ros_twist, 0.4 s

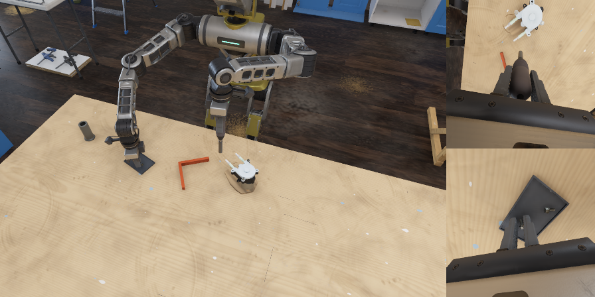R 578 -253 25, 0 0 -100, -88 -47 0, 12. L 522 98 307, 1 -1 -100, 99 16 1, 32. Base. Camera 1172 332 1002, -61 -21 -76, -32 95 -1

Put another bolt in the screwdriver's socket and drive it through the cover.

right_twist: {linear: {x: 0.000, y: 0.000, z: -0.017}, angular: {x: 0.00, y: 0.00, z: 0.00}}
right_gripper: {position: 0.012}
left_twist: {linear: {x: 0.000, y: 0.000, z: 0.000}, angular: {x: 0.00, y: 0.00, z: 0.00}}
left_gripper: {position: 0.022}
cmd_vel: {linear: {x: 0.000, y: 0.000}, angular: {z: 0.000}}
